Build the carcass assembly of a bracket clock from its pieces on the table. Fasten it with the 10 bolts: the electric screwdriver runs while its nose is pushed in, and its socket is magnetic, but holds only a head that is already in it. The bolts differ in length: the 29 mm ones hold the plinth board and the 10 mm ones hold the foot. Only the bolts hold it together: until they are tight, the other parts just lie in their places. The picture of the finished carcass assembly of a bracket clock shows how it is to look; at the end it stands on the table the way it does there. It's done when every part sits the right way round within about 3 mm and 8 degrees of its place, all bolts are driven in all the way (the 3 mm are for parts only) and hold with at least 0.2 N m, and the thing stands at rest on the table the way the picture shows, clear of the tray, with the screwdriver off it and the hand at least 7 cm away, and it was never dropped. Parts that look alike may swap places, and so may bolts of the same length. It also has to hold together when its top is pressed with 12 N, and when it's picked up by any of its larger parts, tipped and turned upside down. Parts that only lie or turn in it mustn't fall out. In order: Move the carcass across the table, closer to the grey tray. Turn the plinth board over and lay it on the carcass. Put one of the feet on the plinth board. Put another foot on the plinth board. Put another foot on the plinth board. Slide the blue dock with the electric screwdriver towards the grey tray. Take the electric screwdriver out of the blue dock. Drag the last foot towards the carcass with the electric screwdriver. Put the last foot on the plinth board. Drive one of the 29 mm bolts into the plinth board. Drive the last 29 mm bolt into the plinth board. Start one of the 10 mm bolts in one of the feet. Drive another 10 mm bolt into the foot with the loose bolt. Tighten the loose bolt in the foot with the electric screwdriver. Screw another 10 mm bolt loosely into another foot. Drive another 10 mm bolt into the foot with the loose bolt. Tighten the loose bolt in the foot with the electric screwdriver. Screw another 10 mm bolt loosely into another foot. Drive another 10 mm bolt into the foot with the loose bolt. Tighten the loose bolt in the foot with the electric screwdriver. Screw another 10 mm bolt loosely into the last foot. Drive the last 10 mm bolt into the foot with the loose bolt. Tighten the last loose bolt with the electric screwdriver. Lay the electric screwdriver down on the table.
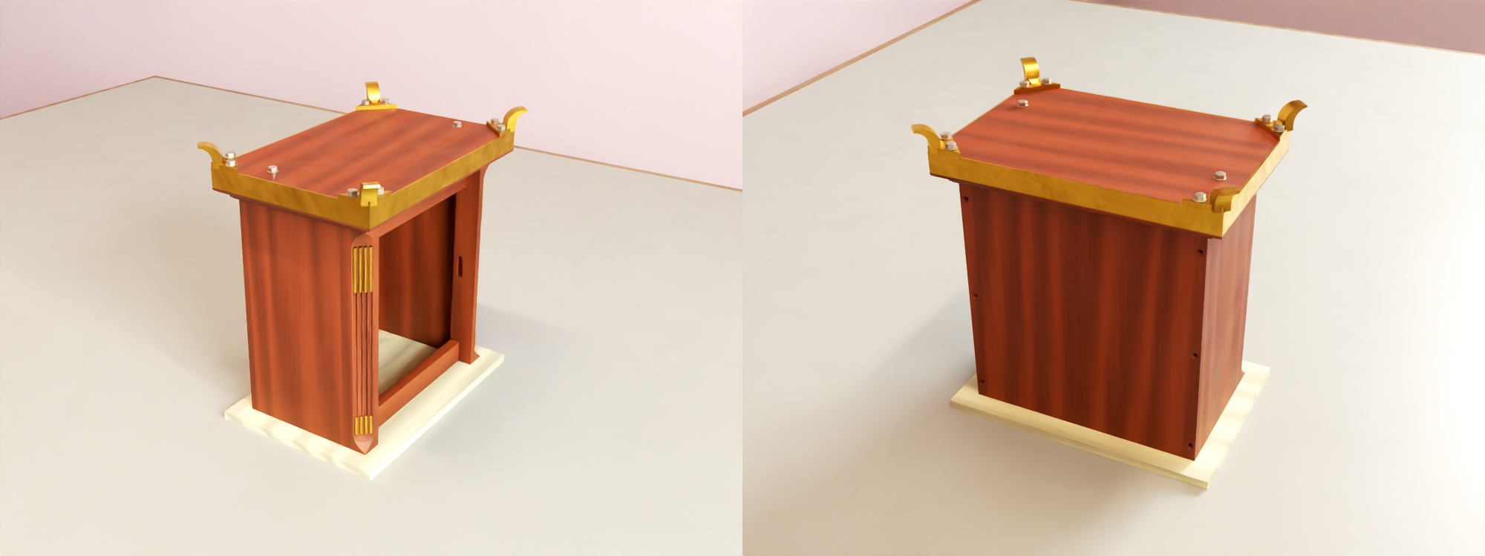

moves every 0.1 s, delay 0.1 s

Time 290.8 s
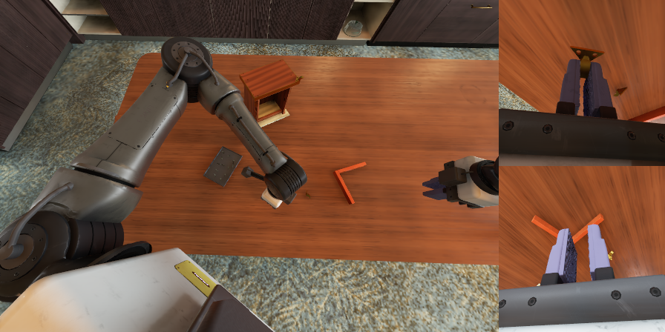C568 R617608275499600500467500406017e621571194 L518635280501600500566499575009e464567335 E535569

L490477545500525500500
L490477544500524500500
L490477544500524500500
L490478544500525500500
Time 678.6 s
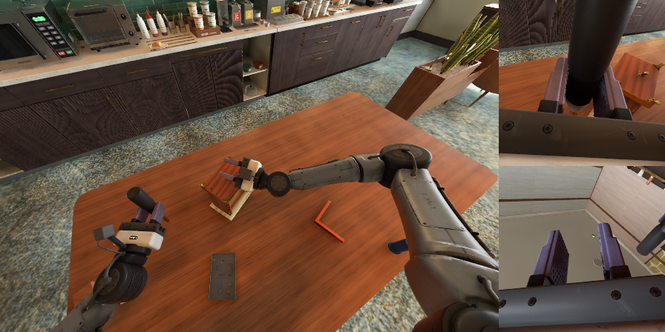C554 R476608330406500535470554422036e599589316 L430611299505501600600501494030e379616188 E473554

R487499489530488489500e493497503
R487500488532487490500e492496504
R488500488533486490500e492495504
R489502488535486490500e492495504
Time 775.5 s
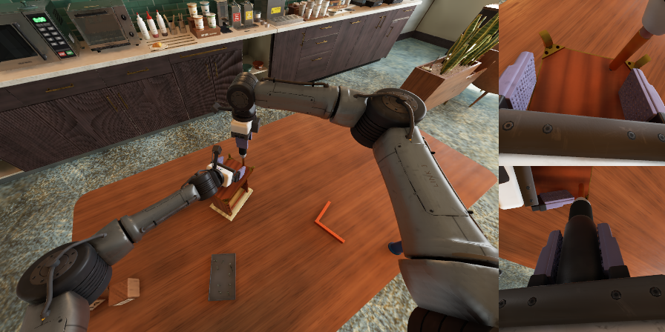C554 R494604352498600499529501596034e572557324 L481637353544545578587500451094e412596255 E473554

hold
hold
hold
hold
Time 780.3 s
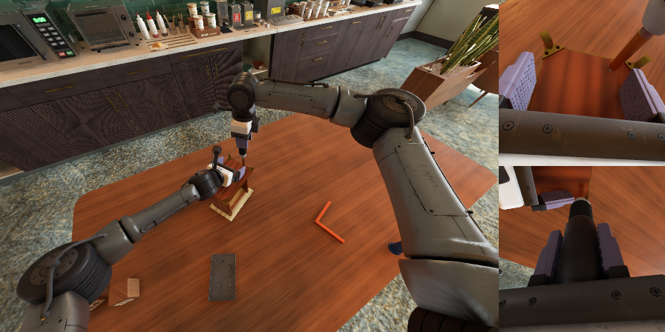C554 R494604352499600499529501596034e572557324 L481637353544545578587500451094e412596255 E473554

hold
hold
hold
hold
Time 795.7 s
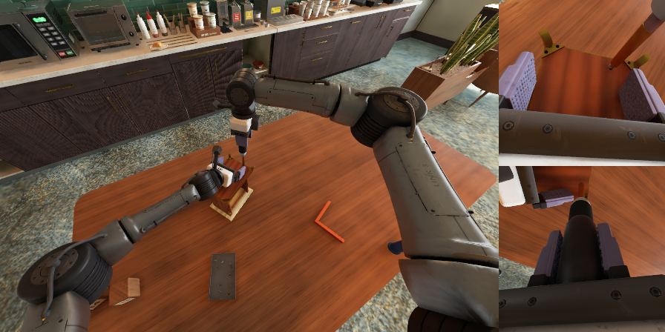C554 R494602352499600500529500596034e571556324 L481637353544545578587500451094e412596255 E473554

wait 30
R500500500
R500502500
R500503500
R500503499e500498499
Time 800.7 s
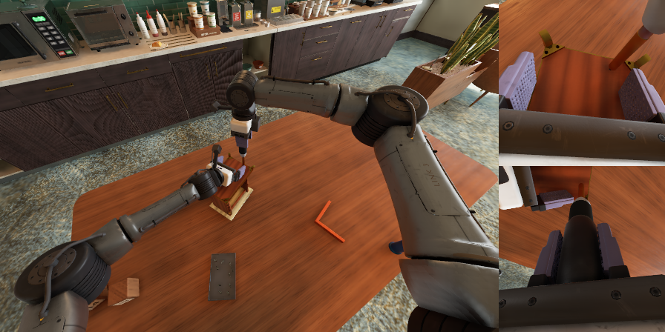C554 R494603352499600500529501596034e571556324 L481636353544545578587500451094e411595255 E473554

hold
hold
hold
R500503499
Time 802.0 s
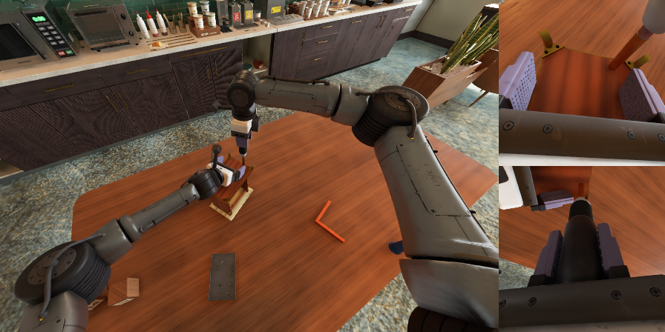C554 R494603352499600500529501596034e572556324 L481636353544545578587500451094e411595255 E473554

hold
hold
R500503500
hold
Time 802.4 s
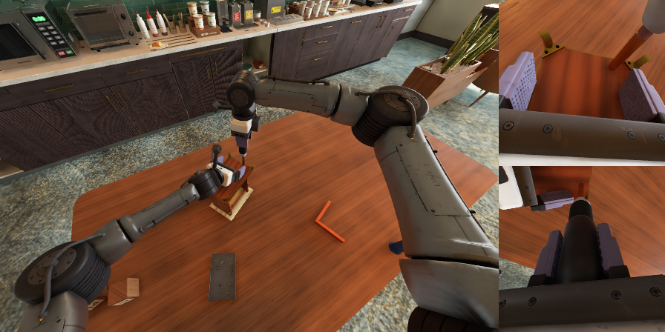C554 R494603352499600500529501596034e572556324 L481636353544545578587500451094e411595255 E473554

hold
hold
R499503499
hold
hold
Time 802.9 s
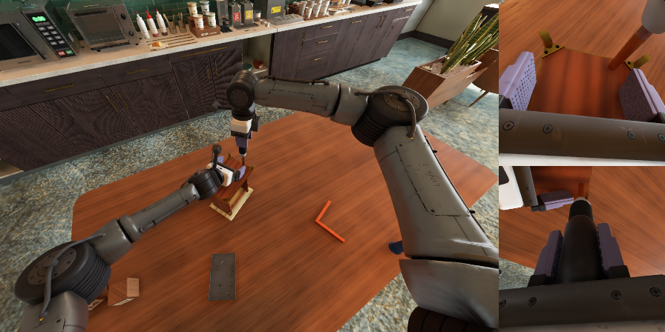C554 R494603352499600500529501596034e571556324 L481636353544545578587500451094e411595255 E473554

hold
R500503499
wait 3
R501503499
hold
hold
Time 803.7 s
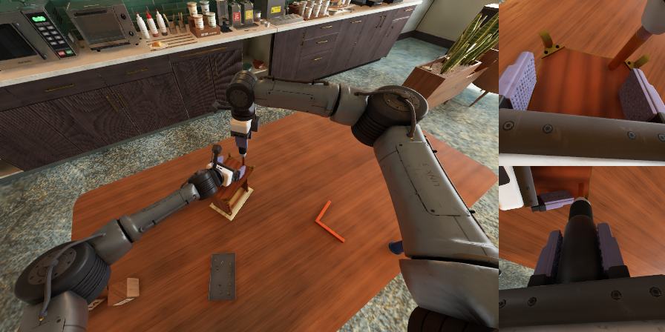C554 R494603352499600500529500596034e571556324 L481636353544545578587500451094e411595255 E473554

R500503500
hold
hold
hold
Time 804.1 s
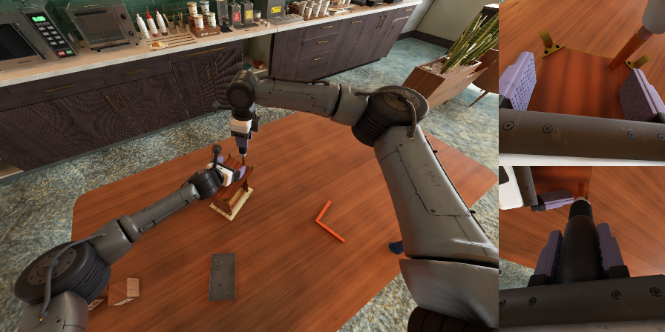C554 R494603352499600500529501596034e571556324 L481636353544545578587500451094e411595255 E473554

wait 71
R500504500
R500505500
hold
R500505499
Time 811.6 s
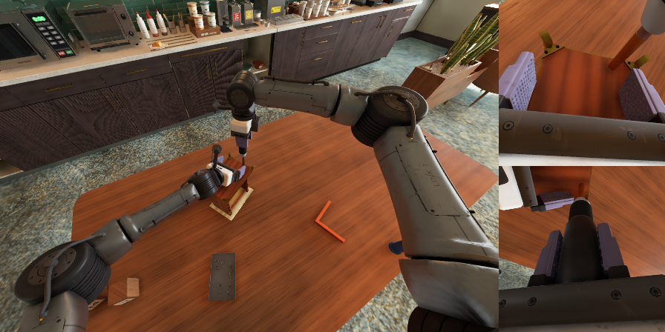C554 R494603352499600500529501596034e571556324 L481636353544545578587500451094e411595255 E473554

hold
R500505500
R500505500
hold
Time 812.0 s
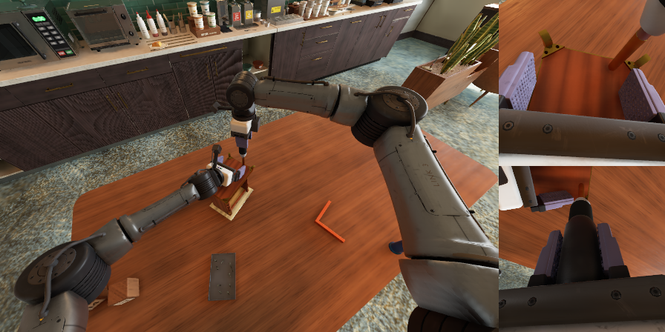C554 R494603352499600499529501596034e571556324 L481636353544545578587500451094e411595255 E473554

hold
hold
R500505499
hold
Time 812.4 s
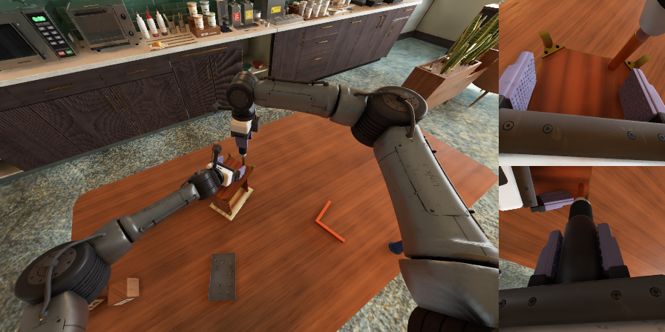C554 R494603352499600500529501596034e571556324 L481636353544545578587500451094e411595255 E473554

hold
hold
hold
hold
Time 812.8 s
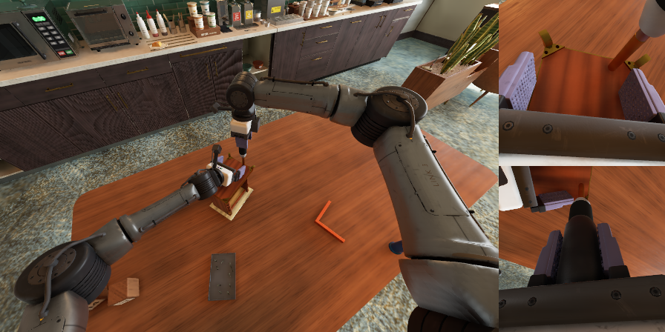C554 R494604352499600500529501596034e571556324 L481636353544545578587500451094e411595255 E473554

R501505499
hold
hold
hold
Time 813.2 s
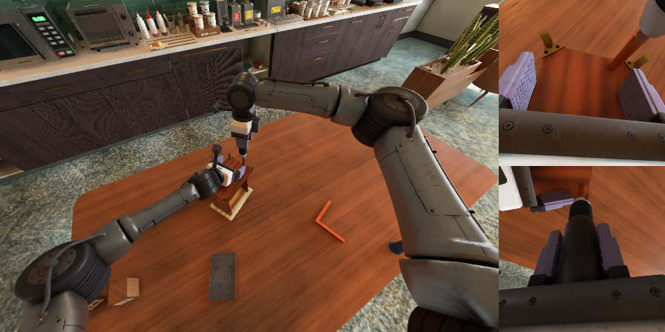C554 R494604352499600500529501596034e572556324 L481636353544545578587500451094e411595255 E473554

R500505500
hold
hold
hold
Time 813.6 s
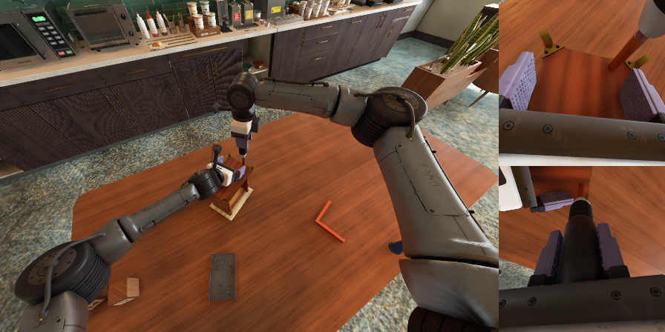C554 R494604352499600500529501596034e571556324 L481636353544545578587500451094e411595255 E473554

R500505499
hold
hold
hold
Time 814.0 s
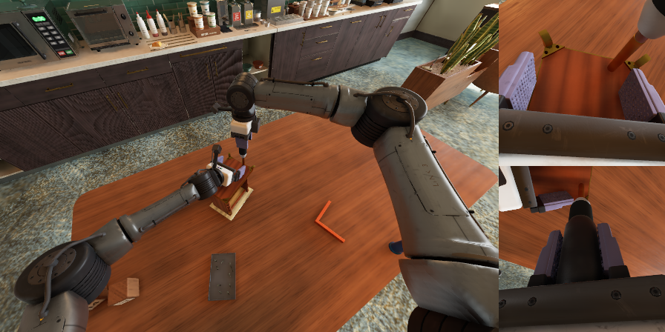C554 R494604352499600500529501596034e571556324 L481636353544545578587500451094e411595255 E473554

hold
hold
hold
R500505500
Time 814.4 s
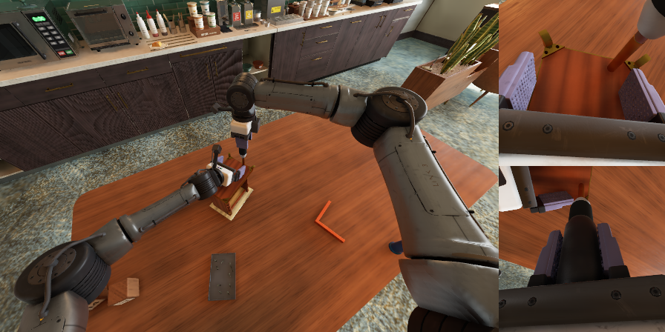C554 R494604352499600500529501596034e571556324 L481636353544545578587500451094e411595255 E473554

hold
hold
hold
hold
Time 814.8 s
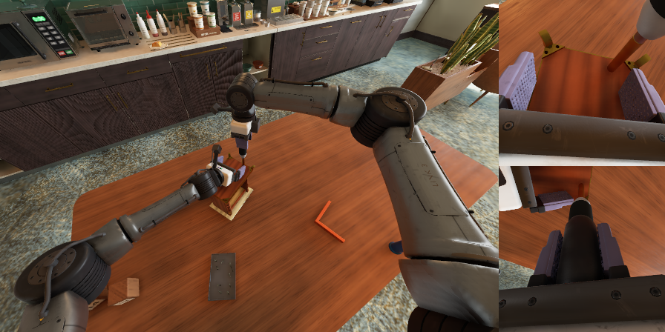C554 R494604352499600500528501596034e571557324 L481636353544545578587500451094e411595255 E473554

hold
R500505499
hold
hold
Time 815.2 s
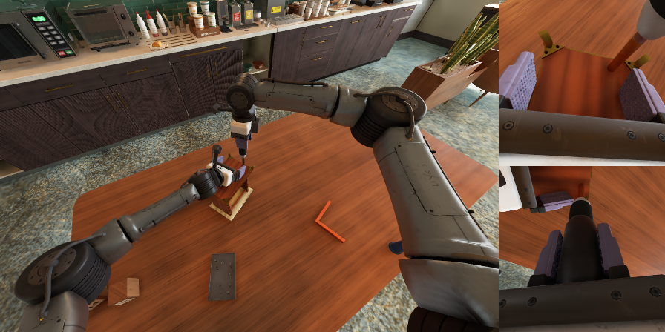C554 R494604352499600500529501596034e571557324 L481636353544545578587500451094e411595255 E473554

L500503499
hold
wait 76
R500504500
R500500500
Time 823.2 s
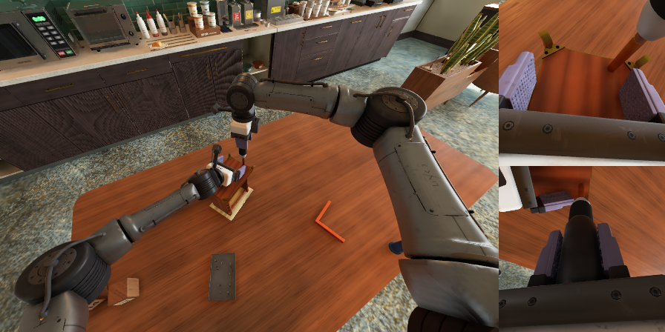C554 R494604352499600500529501596034e571557324 L481636353544545578587500451094e411595255 E473554

R500496499
R500494499
R500490500
R500484500
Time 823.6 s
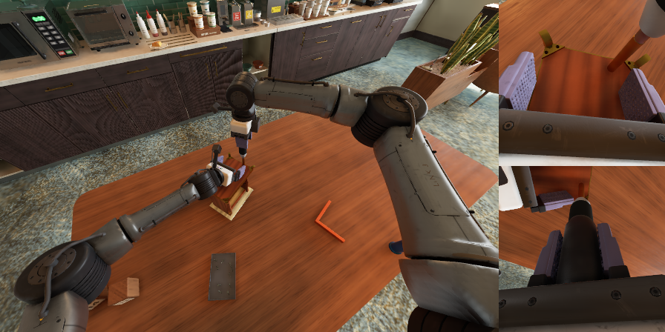C554 R494603352499600500529500596034e571556324 L481636353544545578587500451094e411595255 E473554

R499480499 L500499499
R497474496e497485498 L499489496
R496466494 L497479492498500500460
R495457492 L497474488495500499460
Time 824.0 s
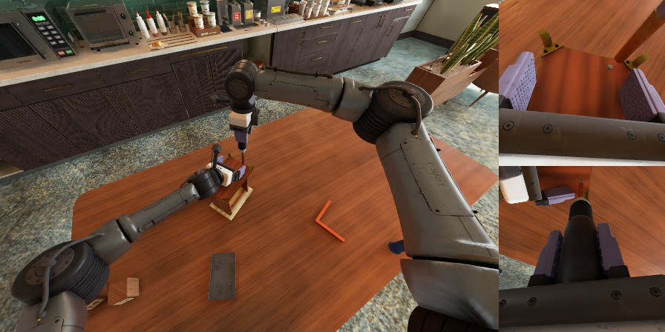C554 R494595351499600500529501596034e571552324 L481635352544546577587500451094e410594255 E473554

R494452490 L499475481490499497460
R492451488e491474495 L501477469481498495500
R490452485 L502481457474497494460
R488454481 L501486450470495494460e487454493
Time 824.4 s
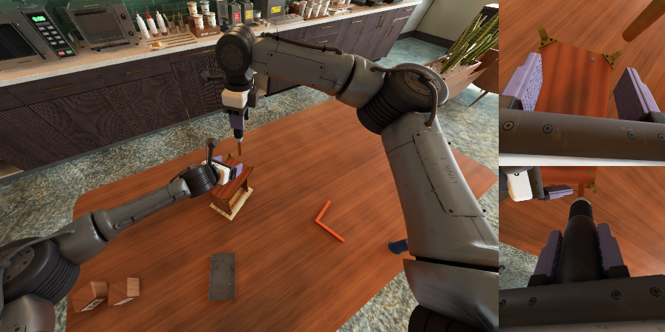C554 R491577347499600500529501596034e568544322 L481625343545555570588489453076e404579254 E473554

R486465475e487481493 L502496447467493494460
R482485469 L503503446467492496460
R481509468 L502513446467491498460e495488496
R483525473e493507502 L501516448468491499500
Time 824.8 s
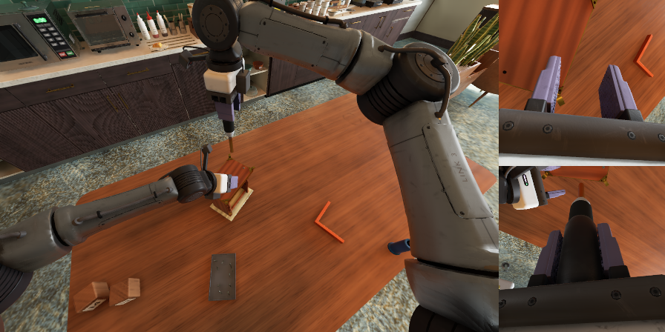C554 R485564337499600500529500596034e563536320 L481623322544578545590465473040e399566251 E473554

R489536482 L501524452470490500500e500500500
R494534488 L502531454472490502500
R496519493 L501531457475491504500
R498511498 L500537460477491505500
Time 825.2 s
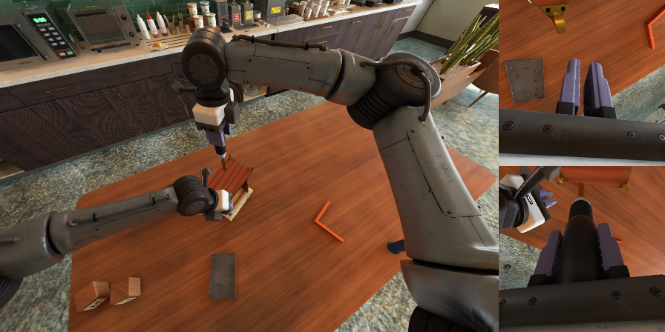C554 R480577328499600500529500596034e561541322 L482632301540591514591460503009e399566251 E473554

L500538462478491505500e506516505
L499540465480492506500
L499540467481493506500
L500539470483493506500
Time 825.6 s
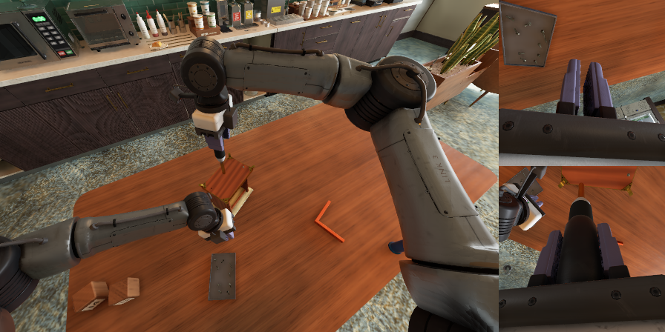C554 R479578327499600500529501596034e561541322 L481646284532594489592472526009e401571253 E473554

L500542472484493507500e512523506
L500543473485493507500
L500541475487494507500
L499538479489495506500
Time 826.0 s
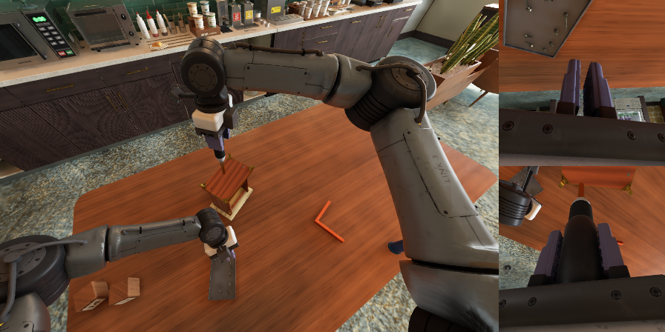C554 R479578327499600500529500596034e561542322 L481664272526592470591488541009e405582255 E473554

L500532485493497505500e511520502
L500526492496499503500
L500518498
L500509500
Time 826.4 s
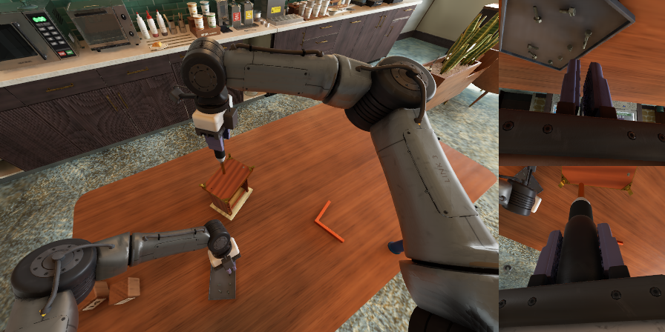C554 R479578327499600500529500596034e561542322 L481679265521589460589500546009e410592255 E473554

hold
hold
hold
hold
hold
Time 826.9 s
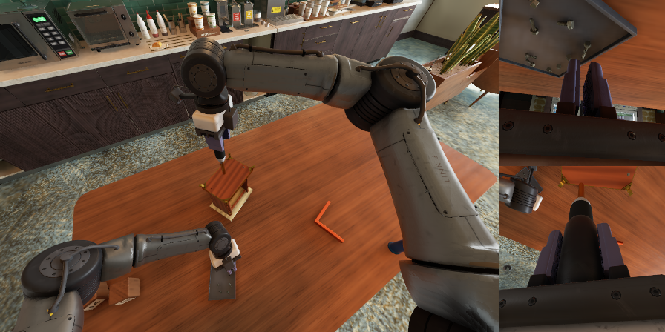C554 R479579327499600500529500596034e561542322 L481681265521589460589500546009e411594255 E473554

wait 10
L500502500
L500508500500499500500
L500512500
L500512500
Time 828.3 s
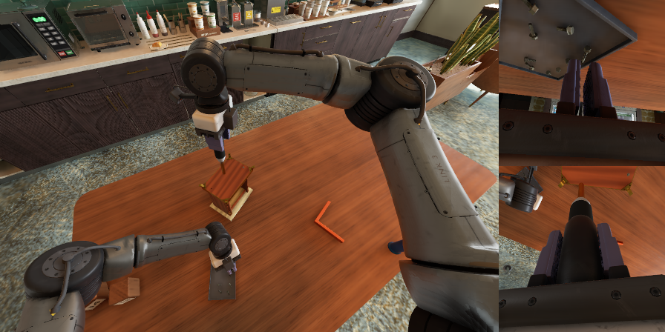C554 R479578327499600500529500596034e561542322 L481683265521589460588500547009e411595255 E473554

L500508500
hold
L500501501
hold
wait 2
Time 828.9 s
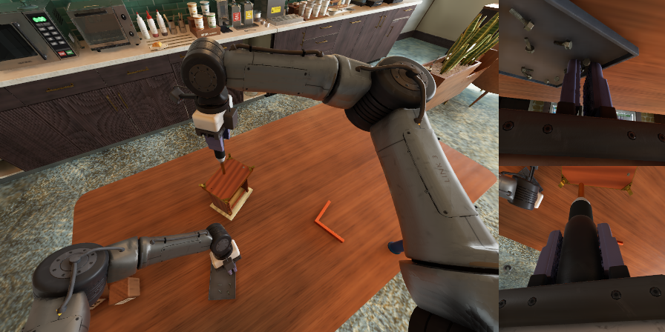C554 R479579327499600500529500596034e561542322 L481686265521589460588500547008e412598254 E473554

hold
hold
hold
L500501501500500500497
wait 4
L499501500500500500497
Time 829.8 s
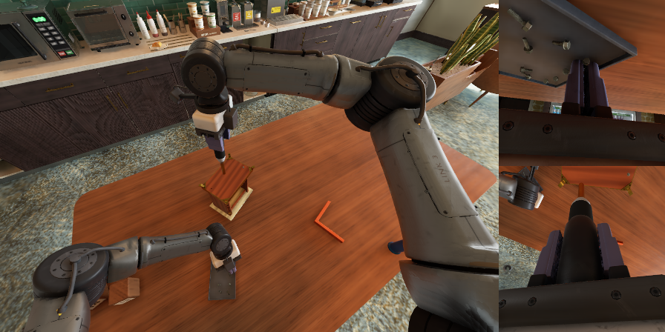C554 R479579327499600500529500596034e561542322 L482686265521589460588500547002e412598254 E473554

hold
hold
hold
hold
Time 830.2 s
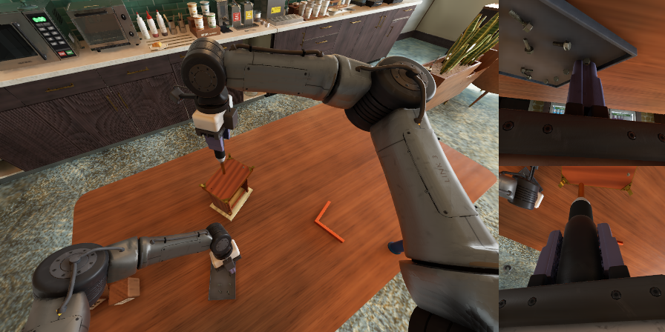C554 R479579327499600500529500596034e561542322 L481686265521589460588500547000e412598254 E473554

hold
hold
hold
hold
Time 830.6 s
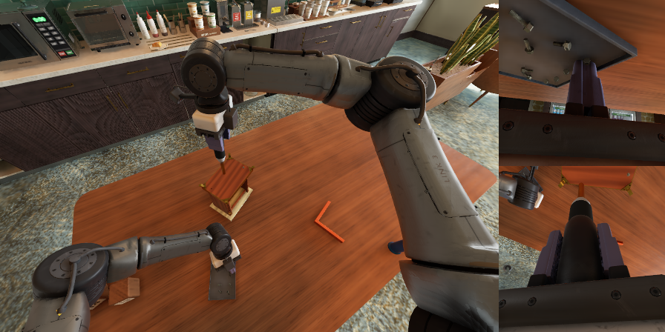C554 R479579327499600500529500596034e561542322 L481686265521589460588500547000e412598254 E473554

hold
hold
hold
hold
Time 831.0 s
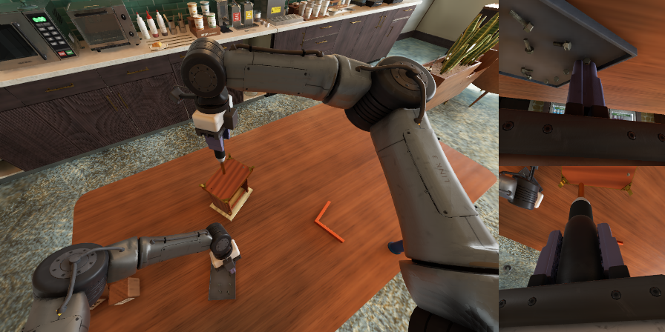C554 R479579327499600500529500596034e561542322 L481686265521589460588500547000e412598254 E473554

hold
hold
hold
hold
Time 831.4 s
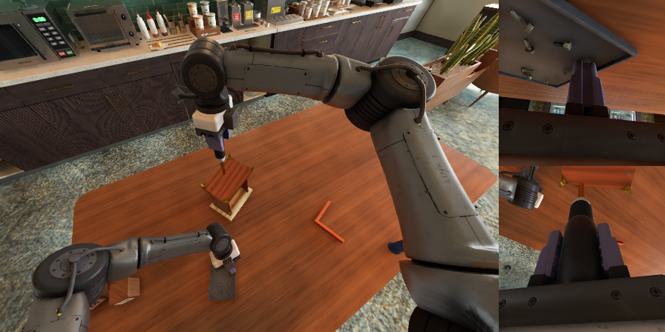C554 R479579327499600500529500596034e561542322 L481686265521589460588500547000e412598254 E473554

hold
hold
hold
hold
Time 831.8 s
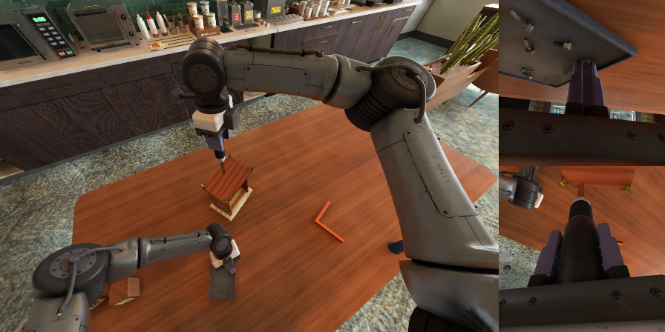C554 R479579327499600500529500596034e561542322 L481686265521589460588500547000e412598254 E473554

L500501499500500500514
L500501499500500500510
hold
hold
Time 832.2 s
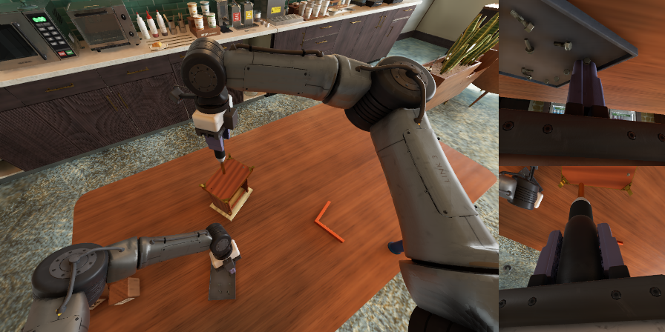C554 R479578327499600500529500596034e561542322 L481686265521589460588500547000e412598254 E473554

hold
hold
L502499500500499500540e501496503
L500489499501496503540
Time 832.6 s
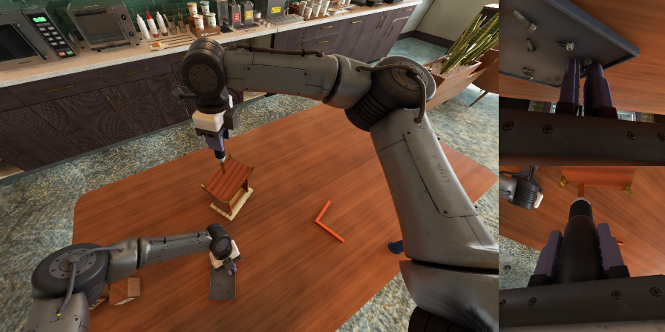C554 R479578327499600500529500596034e561542322 L481685265521589460588500547010e411597254 E473554

L496481498502492508540
L491482497504483516540
L487488494506475521540e498480504
L487491493508471523540e497487501
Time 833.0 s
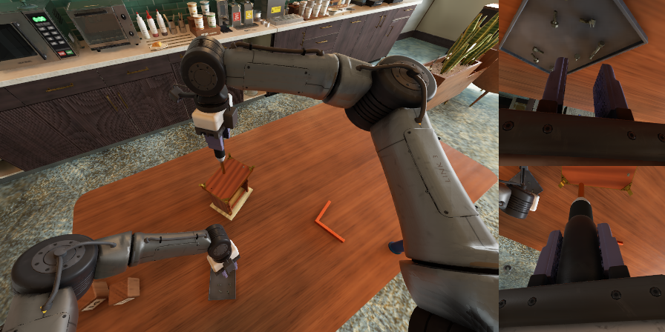C554 R479578327499600500529500596034e561542322 L479679264513594467577511562036e411589257 E473554

L486492493510470522540
L486492494512470521540
R500499501 L486491494513470520536
L487491494514470518500
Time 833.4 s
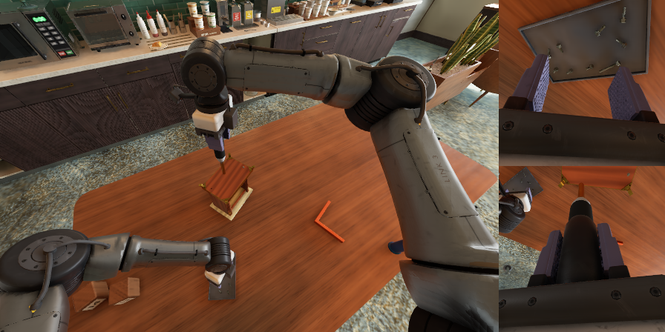C554 R479578327499600500529500596034e561542322 L473676261493598484539517591072e410583258 E473554

L487492494515472516500
L489494496513478512500
L493495497510484508500
hold
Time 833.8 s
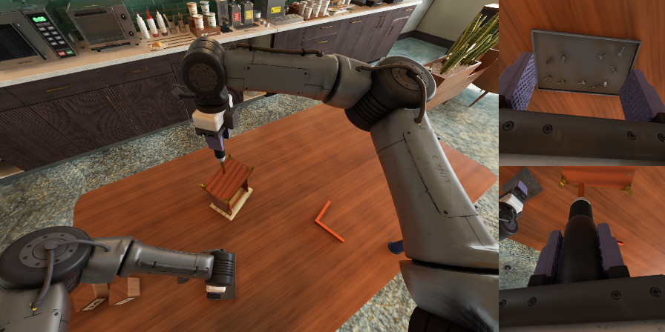C554 R479578327499600500529500596034e561542322 L468673259476597498501502600094e411582259 E473554

L499499500501497501500
hold
L500500500500500500500
hold
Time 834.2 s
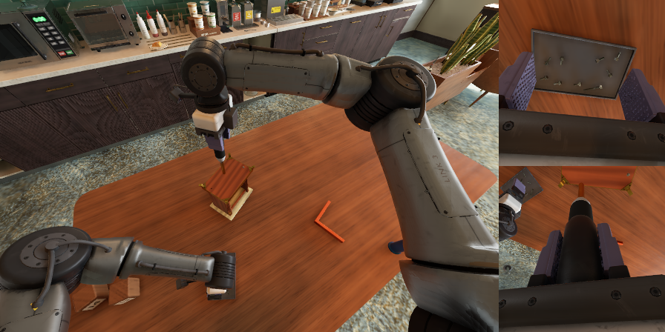C554 R479578327499600500529500596034e561542322 L468672259474597500496499600094e411582259 E473554

hold
hold
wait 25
L501501501498503499460
L504502502494511495460
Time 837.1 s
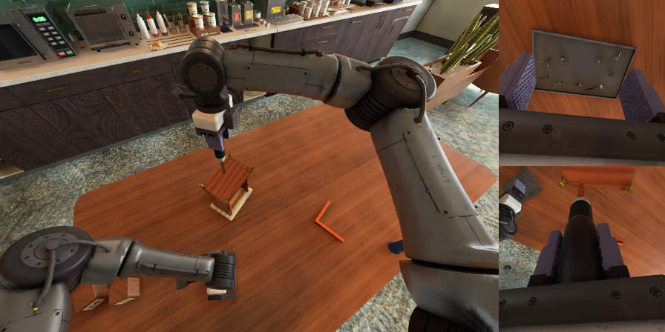C554 R479578327499600500529500596034e561542322 L468672259474597500497500600094e411582259 E473554

L508503504489520491460
L512503506486526487500
L514504507486530484460
L514504507487532482460
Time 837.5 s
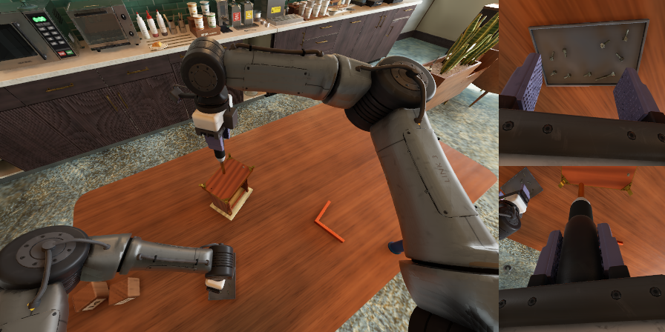C554 R479578327499600500529500596034e561542322 L472673260487599489528514595076e411581259 E473554

L514504506488533481460
L514503507490532479460
L514503507492531479460
L513504506494529479464
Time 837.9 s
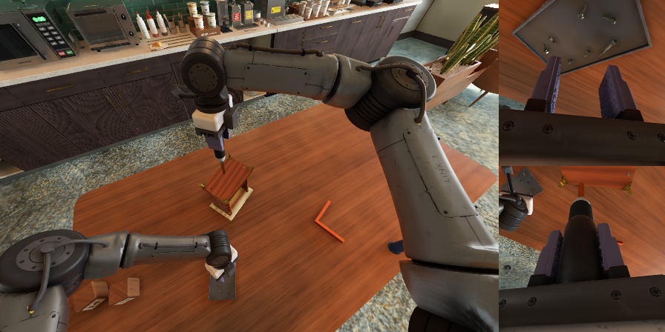C554 R479578327499600500529500596034e561542322 L478675263506596474572514568040e410583257 E473554

L511507505495524482500
L506513503498514489500e502516497
L502516501
L500511500
